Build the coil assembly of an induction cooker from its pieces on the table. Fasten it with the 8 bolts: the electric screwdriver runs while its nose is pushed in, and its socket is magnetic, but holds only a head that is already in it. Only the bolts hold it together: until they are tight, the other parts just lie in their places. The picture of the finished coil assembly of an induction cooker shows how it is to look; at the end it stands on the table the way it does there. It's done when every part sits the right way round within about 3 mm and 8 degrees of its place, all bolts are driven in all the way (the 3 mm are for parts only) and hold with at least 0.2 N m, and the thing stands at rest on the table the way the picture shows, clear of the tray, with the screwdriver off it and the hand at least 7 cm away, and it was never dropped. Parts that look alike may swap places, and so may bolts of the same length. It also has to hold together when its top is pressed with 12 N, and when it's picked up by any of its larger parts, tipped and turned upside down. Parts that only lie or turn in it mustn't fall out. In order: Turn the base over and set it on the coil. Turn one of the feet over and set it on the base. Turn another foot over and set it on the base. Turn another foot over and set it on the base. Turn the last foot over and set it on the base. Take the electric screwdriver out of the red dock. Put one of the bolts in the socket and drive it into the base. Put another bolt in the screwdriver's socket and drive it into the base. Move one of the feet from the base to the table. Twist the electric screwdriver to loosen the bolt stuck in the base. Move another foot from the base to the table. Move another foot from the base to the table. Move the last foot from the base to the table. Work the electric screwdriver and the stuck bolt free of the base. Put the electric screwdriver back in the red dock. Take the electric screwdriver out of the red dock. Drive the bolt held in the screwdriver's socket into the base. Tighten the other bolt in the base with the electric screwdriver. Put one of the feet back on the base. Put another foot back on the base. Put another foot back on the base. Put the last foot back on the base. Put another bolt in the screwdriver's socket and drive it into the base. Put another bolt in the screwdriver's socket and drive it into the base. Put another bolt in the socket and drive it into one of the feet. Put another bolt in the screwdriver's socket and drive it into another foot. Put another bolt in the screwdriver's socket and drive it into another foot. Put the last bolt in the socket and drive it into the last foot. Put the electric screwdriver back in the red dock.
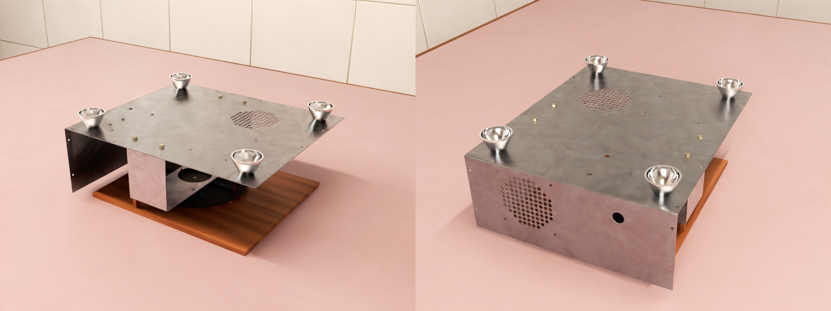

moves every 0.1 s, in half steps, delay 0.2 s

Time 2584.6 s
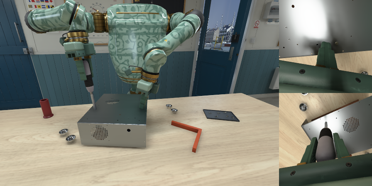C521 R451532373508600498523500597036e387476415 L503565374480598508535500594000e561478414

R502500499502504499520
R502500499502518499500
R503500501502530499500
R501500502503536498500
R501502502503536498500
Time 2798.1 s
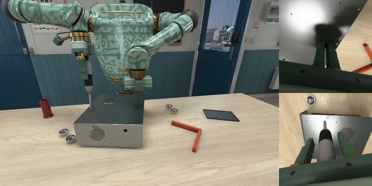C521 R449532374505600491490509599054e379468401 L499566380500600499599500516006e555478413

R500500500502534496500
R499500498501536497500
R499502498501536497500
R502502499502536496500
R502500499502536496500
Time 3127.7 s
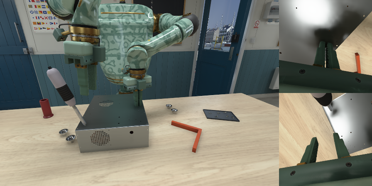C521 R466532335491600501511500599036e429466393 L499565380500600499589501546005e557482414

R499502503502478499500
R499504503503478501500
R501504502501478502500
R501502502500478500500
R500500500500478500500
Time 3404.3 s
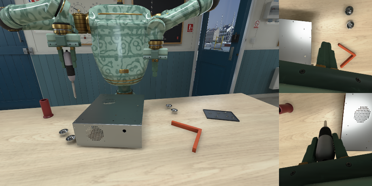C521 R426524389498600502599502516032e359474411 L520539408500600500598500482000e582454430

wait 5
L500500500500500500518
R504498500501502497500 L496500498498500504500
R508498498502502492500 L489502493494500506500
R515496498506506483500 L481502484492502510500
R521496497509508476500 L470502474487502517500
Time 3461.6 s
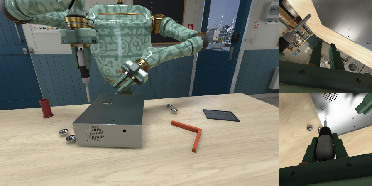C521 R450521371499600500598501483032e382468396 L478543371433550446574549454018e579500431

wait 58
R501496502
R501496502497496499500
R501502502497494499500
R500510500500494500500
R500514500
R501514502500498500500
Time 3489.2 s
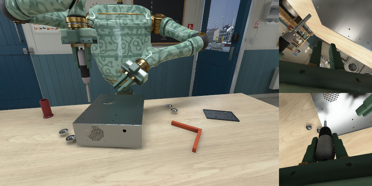C521 R450521371500600499599500487032e382468396 L478543371433550446574549454018e579500431

R529496506500504500500 L518500510507498496500
R549496508500506500500 L535502516512498493500e522462501
R567492511500508500500 L552502520517494490500
R583490513499510498500 L565502524524492486500
R591492516499512498500 L576504529527492484500
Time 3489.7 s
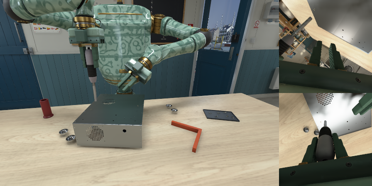C521 R460521373499600500598501482032e391468393 L485543374437559449578549461018e583493432

R594494516500512500500 L585504533529490483500e536426518
R595494518500512500500 L589502535529488483500
R594494521499512498500 L590500537528488481500
R587498520499512498500 L586500539527488479500
R576506518499512498500 L585500538529488478500
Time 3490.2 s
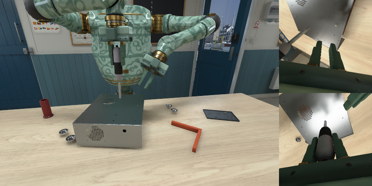C521 R488519378500600500595500470032e415468390 L511544384455581462589543484018e593476439

R556514511499508498500 L587500536527488479500
R530520503 L589498535527486479500e518462531
R510520501 L587496536526484477500
R500510500 L587496536525484476500
R498502501 L585500538523486477500
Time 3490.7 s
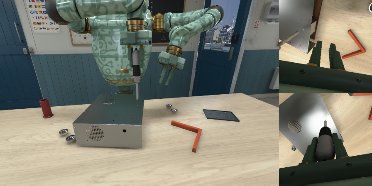C521 R499524380500600500594500466032e427471391 L535544394475595479596526506018e599465448

L587500536523486477500
L583498534522486478500
L571498530518486480500e510500520
L554498524515490482500
L537498515509494488500
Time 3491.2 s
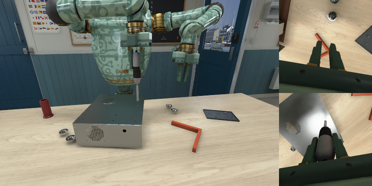C521 R499524380500600500594500466032e427472391 L556544403495600496598505521018e603463456

L523496507507496491500
L512498504
hold
hold
hold
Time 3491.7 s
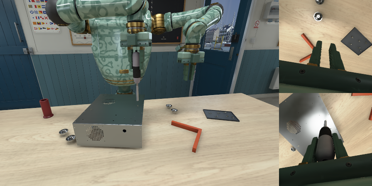C521 R499524380500600500594500466032e427472391 L560543405500600500597500524018e603462457

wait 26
R500500500500504500500
R502502499499506503500
R502502499499508503500
R501500497500508500500
R499500498
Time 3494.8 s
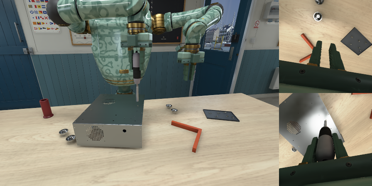C521 R499525380499600499592501462032e428472391 L560543405500600500597500523018e603462457

hold
hold
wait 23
R498504501
R501510502
R501512502
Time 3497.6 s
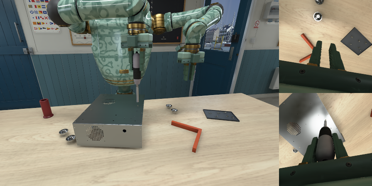C521 R499526379499600500592501460032e428473391 L560543405500600500597500523018e603462457

R500510500
R500508500
R498506501
R499504503
R498502501
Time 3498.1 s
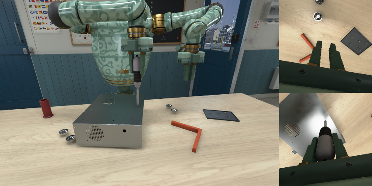C521 R499529379499600500592501460032e428475391 L560543405500600500597500523018e603462457

R500500500
R498502501
hold
hold
hold
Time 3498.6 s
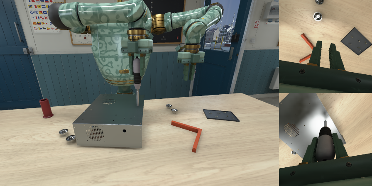C521 R499530379500600500592500460032e428476391 L560543405500600500597500523018e603462457

hold
hold
hold
Re503476501
hold
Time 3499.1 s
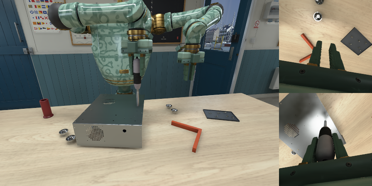C521 R499530379500600500592500460032e428476391 L560543405500600500597500523018e603462457

hold
hold
hold
hold
hold
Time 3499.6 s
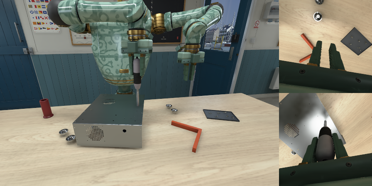C521 R499530379500600500592500460032e428473391 L560543405500600500597500523018e603462456

hold
hold
hold
hold
hold
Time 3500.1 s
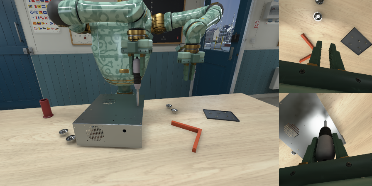C521 R499530379500600500592500460032e428473391 L560543405500600500597500523018e603462456

R499502503
R499506503
R498508501
hold
R500506500
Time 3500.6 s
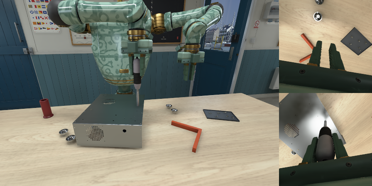C521 R499531379500600499592500460032e428473391 L560543405500600500597500523018e603462456

R498508501
R498508501
hold
R498508501
hold
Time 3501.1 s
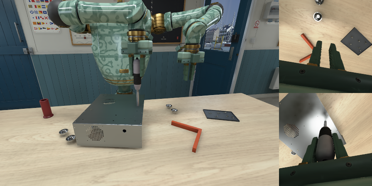C521 R499531379500600499592500460032e428473391 L560543405500600500597500523018e603462456

R498508501
hold
R498510501
hold
hold
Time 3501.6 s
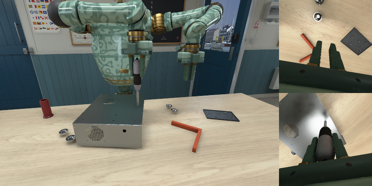C521 R499531379500600499592500460032e428474391 L560543405500600500597500523018e603462456

hold
hold
R498510501
hold
hold
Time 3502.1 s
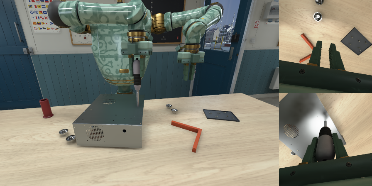C521 R499532379500600499592500460032e428474391 L560543405500600500597500523018e603462456

hold
hold
hold
hold
hold
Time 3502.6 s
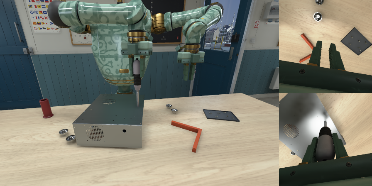C521 R499532379500600499592500460032e428474391 L560543405500600500597500523018e603462456

hold
Re504474500
hold
hold
R500510500
R498510501
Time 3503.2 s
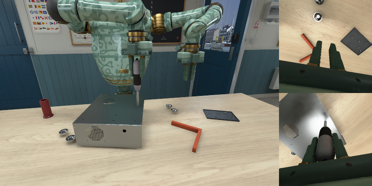C521 R499532379499600499592500460032e428470391 L560543405500600500597500523018e603462456

hold
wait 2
R498508501
R499500503
R499486503
R499468503
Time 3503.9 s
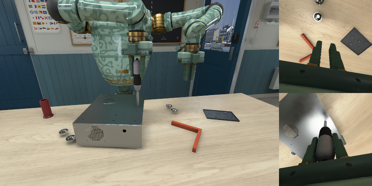C521 R499531379500600499592500460032e428469391 L560543405500600500597500523018e603462457

R498452501
R497454502
R498468501
R501484502
R501492502
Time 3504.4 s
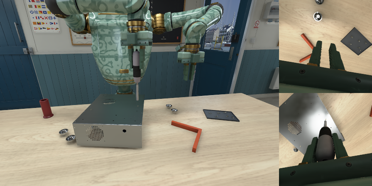C521 R499522379499600500592501460032e428464392 L560543405500600500597500523018e603462457

hold
hold
hold
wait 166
R494498501 L498504504500500500534
R481496500 L492514510
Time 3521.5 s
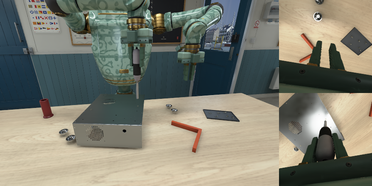C521 R499522380499600500592501460032e428463392 L560543405500600500597500524018e603462457

R462492499 L484530519
R433486498 L474552530e502538496
R412484497 L467570538
R400482497 L466580544
R397482499 L465586547498500501500
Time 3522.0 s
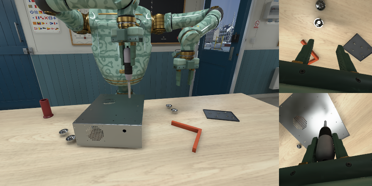C521 R482519378500600499592500460032e414462390 L554557412501600500597499523052e603469455

R397486499 L464588549
R397488499 L466582548e490562492
R396486497 L467570546
R394482498 L476554533
R394484498 L489542516
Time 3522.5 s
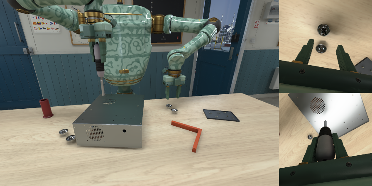C521 R457516377500600499592500460032e387459395 L545578423500600500597500524052e600484450

R398484498500500500500 L499528505
R403486497
R419488497
R445492498
R469496500
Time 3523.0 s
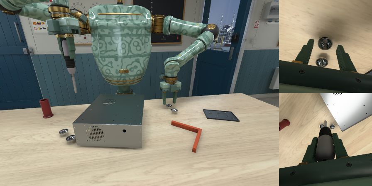C521 R429512376500600499592499460032e365458407 L544584425500600499597500524052e599488449

R488498500
hold
hold
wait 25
L500506500
L500516500
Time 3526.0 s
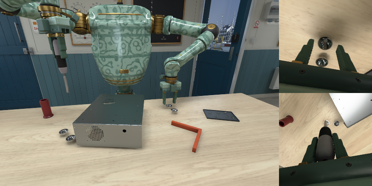C521 R427512376500600499592500460032e362458409 L544584425500600499597500524052e599488449

L499522498
L500522500
L501516502
hold
L498500501500500500479
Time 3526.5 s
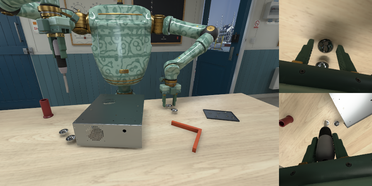C521 R427512376500600499592500460032e362458409 L544589425500600500597500523052e597491448

hold
L500498500
hold
hold
L500500500500500500495
hold
